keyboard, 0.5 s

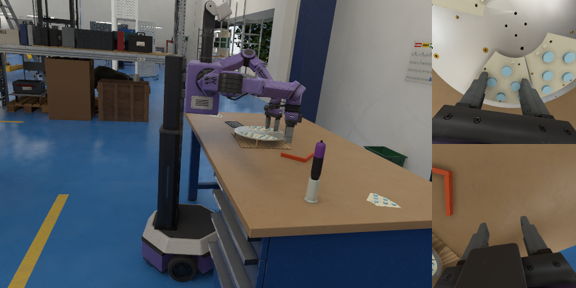R 354 375 1394, 0 100 0, -15 0 -99, 59. L 372 452 1882, 0 100 -1, -62 1 79, 57. Base. Camera 523, 2 29 96, 100 -8 0

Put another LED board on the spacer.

L> d1 f3 x10
